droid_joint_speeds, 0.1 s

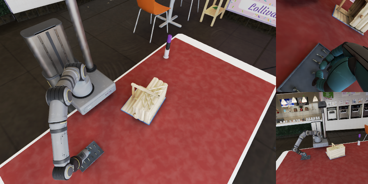R joints 44 62 3 67 13 86 -133, 371 -245 26, -26 -4 -96, -3 100 -3, 0, tips 15 30 91, 15 48 92, 6 37 62. Torso joints 517. Base. Camera 763 -254 946, -40 46 -79, 74 67 1

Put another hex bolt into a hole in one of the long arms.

[0.00, 0.04, 0.06, 0.11, 0.11, -0.05, 0.05, 1.00, 0.000, 0.000, 0.000, 0.000, 0.000, 0.000, 0.000, 0.000, 0.000, 0.000, 0.000, 0.000, 0.00]
